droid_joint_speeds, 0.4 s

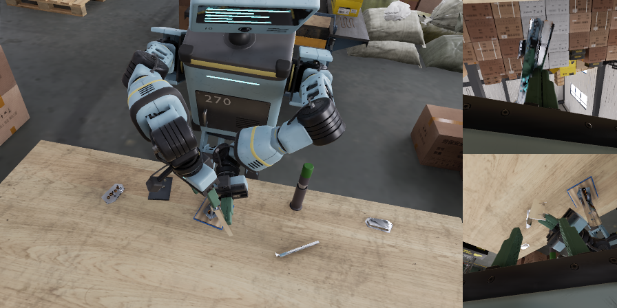R joints 132 -4 -114 36 142 -92 -109, 583 18 369, -19 28 -94, -57 -81 -12, 57. L joints 125 6 -131 113 22 -101 -63, 556 74 255, 97 19 -17, -14 94 31, 0. Torso joints 452. Base. Camera 1119 129 1007, -73 -8 -67, -18 98 8

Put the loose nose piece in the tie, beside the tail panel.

[-0.01, -0.02, 0.00, -0.05, 0.00, -0.04, -0.01, 0.48, 0.01, -0.01, -0.01, 0.00, -0.04, 0.02, 0.00, 1.00, 0.000, 0.000, 0.000, 0.000]
